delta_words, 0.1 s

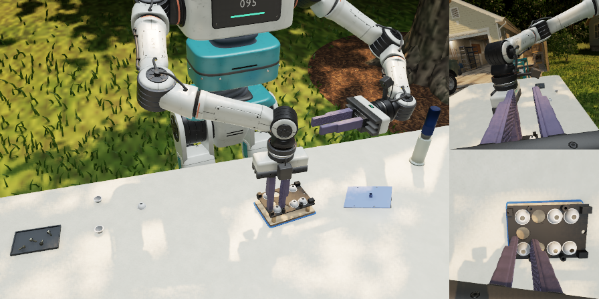R 135 782 806, 0 100 1, 98 0 21, 21. L 244 596 901, -93 0 -36, -36 0 93, 30. Base. Camera 831, 0 60 80, 100 0 0

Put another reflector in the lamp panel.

R down 1 tipaway 0 open 15 L right 0
